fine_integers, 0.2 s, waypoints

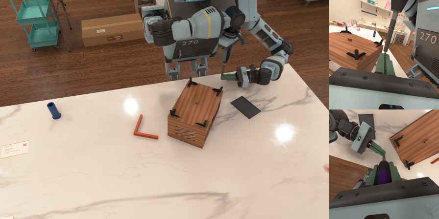R 364 54 333, 0 1 -100, 56 -83 -1, 29. L 366 64 197, -26 -96 -7, -96 26 0, 2. Base. Camera 1256 -431 1082, -63 13 -76, 20 98 -1
36380,5354,33275,-29941,-9198,-50,2900,36555,6391,19745,10527,-13798,9848,244,0,0,0

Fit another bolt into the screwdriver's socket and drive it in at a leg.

36340,5159,32875,-30103,-9088,27,28,36603,6450,19715,10533,-13798,9841,508,-55,-35,-1
